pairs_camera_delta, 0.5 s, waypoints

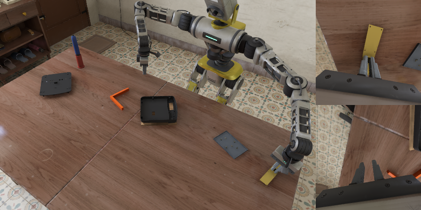R -82 -213 1487, -1 71 70, 1 70 -71, 23. L 531 291 1072, -10 63 77, -64 -63 44, 7. Base. Camera 1748, 1 -71 -70

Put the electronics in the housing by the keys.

R: position x=+0 y=+0 z=+0 | L: position x=-58 y=-65 z=+7 rotation rx=-0.2 ry=-4.0 rz=-5.4 grip=-7 | base forward=+0 left=+0 turn_left=+0.0
